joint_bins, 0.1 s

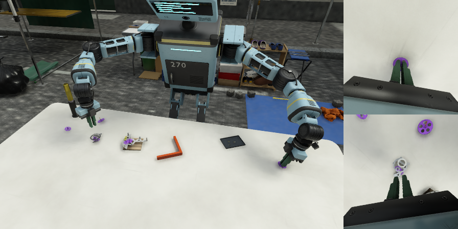R joints 112 58 -104 82 -89 75 -37, 541 -429 102, 0 0 -100, -87 49 0, 10. L joints 86 60 -79 50 103 -73 -99, 515 556 18, 3 -25 -97, 99 11 0, 5. Torso joints 432. Base. Camera 1318 199 818, -79 -19 -59, -23 97 -1

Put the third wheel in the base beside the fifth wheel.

128 128 128 128 128 128 128 23 129 129 128 129 128 127 129 0 128 128 128 128
